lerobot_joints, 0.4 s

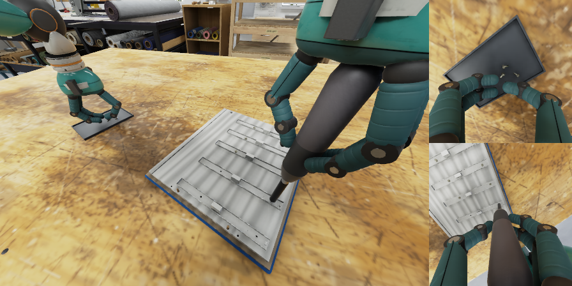R joints 100 43 -88 120 -87 76 46, 320 -48 160, -5 -3 -100, -62 -78 5, 21, tips 0 -18 143, 12 21 146, -12 18 146. L joints 45 71 -52 85 -102 73 -38, 448 440 15, 0 0 -100, 50 -87 0, 6, tips 0 12 129, 12 -11 130, -12 -11 130. Torso joints 480. Base. Head 15 45. Camera 187 21 277, 68 18 -71, 26 -97 0
{"right_j1.pos": 99.9, "right_j2.pos": 42.9, "right_j3.pos": -88.2, "right_j4.pos": 120.4, "right_j5.pos": -87.0, "right_j6.pos": 76.2, "right_j7.pos": 45.6, "right_grip.pos": 16, "right_thumb_x.pos": 0.0, "right_thumb_y.pos": -18.5, "right_thumb_z.pos": 143.4, "right_index_x.pos": 11.5, "right_index_y.pos": 20.8, "right_index_z.pos": 145.5, "right_middle_x.pos": -11.5, "right_middle_y.pos": 18.0, "right_middle_z.pos": 145.6, "left_j1.pos": 45.5, "left_j2.pos": 71.4, "left_j3.pos": -51.5, "left_j4.pos": 84.6, "left_j5.pos": -101.5, "left_j6.pos": 73.0, "left_j7.pos": -38.4, "left_grip.pos": 5, "left_thumb_x.pos": 0.0, "left_thumb_y.pos": 12.0, "left_thumb_z.pos": 129.2, "left_index_x.pos": 11.5, "left_index_y.pos": -11.0, "left_index_z.pos": 130.3, "left_middle_x.pos": -11.5, "left_middle_y.pos": -11.0, "left_middle_z.pos": 130.4, "t1.pos": 480.1, "forward.pos": 0.0, "left.pos": 0.0, "turn_left.pos": 0.0, "pan.pos": 15.1, "tilt.pos": 45.0}

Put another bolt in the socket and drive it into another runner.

{"right_j1.pos": 99.9, "right_j2.pos": 42.8, "right_j3.pos": -88.2, "right_j4.pos": 120.1, "right_j5.pos": -87.1, "right_j6.pos": 76.3, "right_j7.pos": 45.3, "right_grip.pos": 4, "right_thumb_x.pos": 0.0, "right_thumb_y.pos": 4.5, "right_thumb_z.pos": 132.4, "right_index_x.pos": 11.5, "right_index_y.pos": -2.3, "right_index_z.pos": 135.5, "right_middle_x.pos": -11.5, "right_middle_y.pos": 3.9, "right_middle_z.pos": 140.5, "left_j1.pos": 45.4, "left_j2.pos": 71.4, "left_j3.pos": -51.6, "left_j4.pos": 84.6, "left_j5.pos": -101.5, "left_j6.pos": 73.0, "left_j7.pos": -38.4, "left_grip.pos": 4, "left_thumb_x.pos": 0.0, "left_thumb_y.pos": 11.3, "left_thumb_z.pos": 129.3, "left_index_x.pos": 11.5, "left_index_y.pos": -11.1, "left_index_z.pos": 130.2, "left_middle_x.pos": -11.5, "left_middle_y.pos": -10.6, "left_middle_z.pos": 130.7, "t1.pos": 480.2, "forward.pos": 0.0, "left.pos": 0.1, "turn_left.pos": 0.0, "pan.pos": 14.9, "tilt.pos": 45.0}
